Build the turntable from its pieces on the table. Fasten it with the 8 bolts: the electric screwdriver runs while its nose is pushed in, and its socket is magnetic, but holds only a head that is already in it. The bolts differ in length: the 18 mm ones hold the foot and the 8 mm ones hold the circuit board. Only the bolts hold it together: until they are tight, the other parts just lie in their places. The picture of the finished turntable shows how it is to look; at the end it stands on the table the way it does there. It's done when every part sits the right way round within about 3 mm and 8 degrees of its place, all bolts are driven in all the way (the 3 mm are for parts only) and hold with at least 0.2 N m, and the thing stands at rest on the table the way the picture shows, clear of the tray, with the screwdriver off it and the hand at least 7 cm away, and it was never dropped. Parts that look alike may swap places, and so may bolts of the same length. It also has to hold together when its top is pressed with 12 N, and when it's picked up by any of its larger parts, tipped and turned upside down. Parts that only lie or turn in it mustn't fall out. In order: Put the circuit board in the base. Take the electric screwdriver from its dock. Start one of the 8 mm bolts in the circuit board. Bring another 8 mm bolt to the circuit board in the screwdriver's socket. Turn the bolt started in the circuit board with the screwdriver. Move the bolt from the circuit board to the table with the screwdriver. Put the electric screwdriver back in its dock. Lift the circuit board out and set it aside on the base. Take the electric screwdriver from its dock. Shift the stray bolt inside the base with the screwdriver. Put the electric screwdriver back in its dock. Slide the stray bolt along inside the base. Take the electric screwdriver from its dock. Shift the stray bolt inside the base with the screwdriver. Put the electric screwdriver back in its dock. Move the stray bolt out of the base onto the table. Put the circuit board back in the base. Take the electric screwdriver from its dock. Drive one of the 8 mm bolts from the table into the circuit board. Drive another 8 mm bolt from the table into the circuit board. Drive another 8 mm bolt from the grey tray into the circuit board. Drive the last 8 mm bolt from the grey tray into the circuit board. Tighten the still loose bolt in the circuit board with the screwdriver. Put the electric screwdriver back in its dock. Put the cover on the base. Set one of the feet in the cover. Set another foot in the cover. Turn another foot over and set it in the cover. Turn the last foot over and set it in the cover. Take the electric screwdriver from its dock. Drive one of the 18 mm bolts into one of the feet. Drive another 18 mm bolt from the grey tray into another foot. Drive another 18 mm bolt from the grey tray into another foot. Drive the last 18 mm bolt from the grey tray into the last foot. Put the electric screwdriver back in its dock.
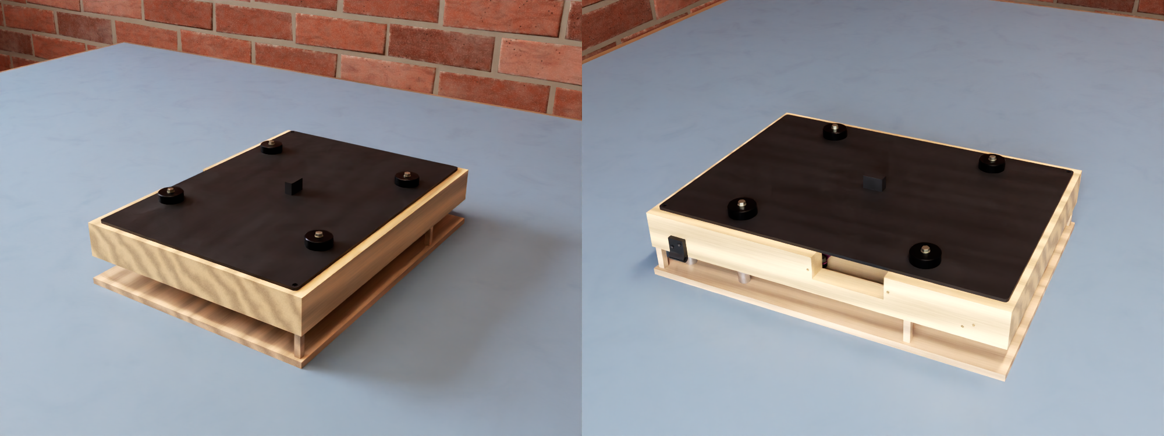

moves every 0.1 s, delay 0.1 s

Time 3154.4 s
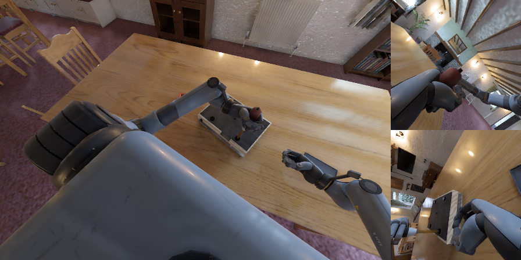C562 R590635290405500532527555579000t517539608i524550609m506544572r487541564e603586176 L552599300510498401401501490000t538442605i524463570m506464570r488468564e443610304 E535562

Li500491486m501492489r500490491
Li500491486m501492489r500490491
L500502499i500491486m501492489r500490491
L500503499i500491486m501492489r500490491
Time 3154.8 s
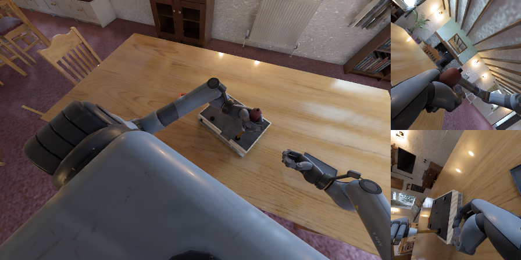C562 R590635290405500532527555579000t517539608i524550609m506544572r487541564e603586176 L552600299510500401401501490000t538442605i524463570m506464570r488468564e443610304 E535562

Li500491486m501492489r500490491
Li500491486m501492489r500490491
Li500491486m501492489r500490491
L500503500i500491486m501492489r500490491
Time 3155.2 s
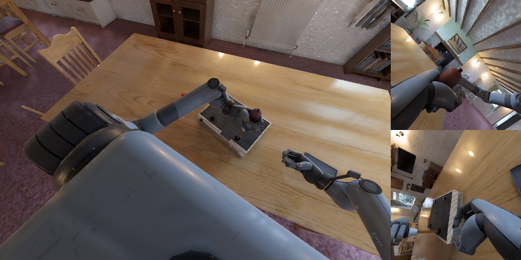C562 R590635290405500532527555579000t517539608i524550609m506544572r487541564e603586176 L552600299510500401401501490000t538442605i524463570m506464570r488468564e443610304 E535562

L499503500i500491486m501492489r500490491
Li500491486m501492489r500490491
L500503499i500491486m501492489r500490491
Li500491486m501492488r500490491
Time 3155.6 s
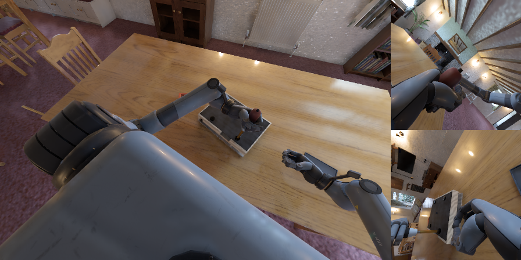C562 R590635290405500532527555579000t517539608i524550609m506544572r487541564e603586176 L551600299510500401401501490000t538442605i524463570m506464570r488468564e442610304 E535562

L500503500i500491486m501492488r500490491
Li500491486m501492489r500490491
L500504500i500491486m501492489r500490491
Li500491486m501492489r500490491
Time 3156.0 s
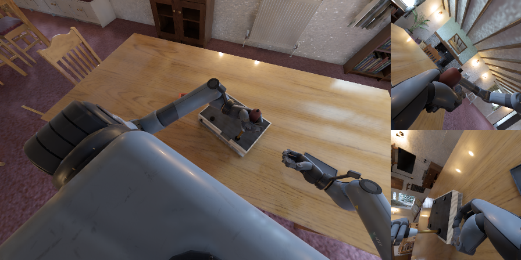C562 R590635290405500532527555579000t517539608i524550609m506544572r487541564e603586176 L551600299510500401401501490000t538442605i524463570m506464570r488468564e443610304 E535562

L500503500i500491486m501492489r500490491
Li500491486m501492488r500490491
Li500491486m501492488r500490491
L500503500i500491486m501492489r500490491
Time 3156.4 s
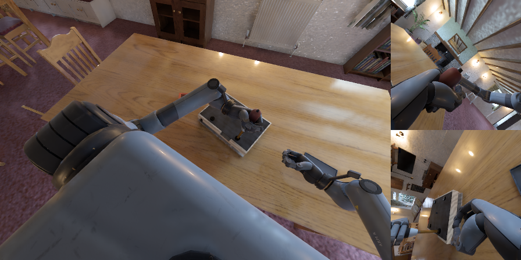C562 R590635290405500532527555579000t517539608i524550609m506544572r487541564e603586176 L552601299510500401401501490000t538442605i524463570m506464570r488468564e443610304 E535562

L500504500i500491486m501492489r500490491
Li500491486m501492489r500490491
Li500491486m501492489r500490491
Li500491486m501492488r500490491
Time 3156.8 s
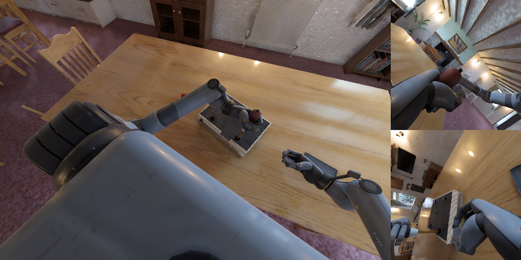C562 R590635290405500532527555579000t517539608i524550609m506544572r487541564e603586176 L552601299510500401401501490000t538442605i524463570m506464570r488468564e443610304 E535562

Li500491486m501492488r500490491
Li500491486m501492489r500490491
L500504500i500491486m501492489r500490491
Li500491486m501492489r500490491
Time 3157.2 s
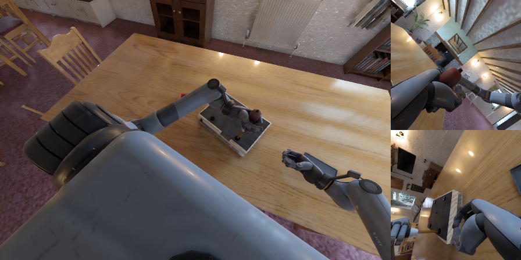C562 R590635290405500532527555579000t517539608i524550609m506544572r487541564e603586176 L552601299510500401401501490000t538442605i524463570m506464570r488468564e443610304 E535562

Li500491486m501492489r500490491
Li500491486m501492488r500490491
Li500491486m501492488r500490491
Li500491486m501492489r500490491
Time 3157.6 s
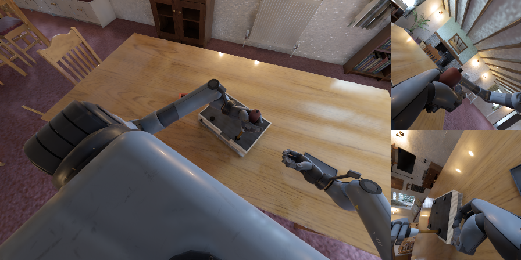C562 R590635290405500532527555579000t517539608i524550609m506544572r487541564e603586176 L552601299510500401401501490000t538442605i524463570m506464570r488468564e443610304 E535562

L500504500i500491486m501492489r500490491
Li500491486m501492489r500490491
L500503500i500491486m501492489r500490491
Li500491486m501492489r500490491
